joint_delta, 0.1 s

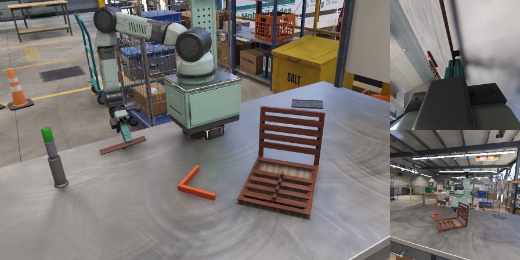R joints 137 69 9 114 46 47 -86, -50 -332 25, 82 -3 -57, -56 2 -82, 4. Camera 1164 -625 656, -80 40 -44, 47 88 -6

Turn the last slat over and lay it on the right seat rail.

R499490501508502498503499
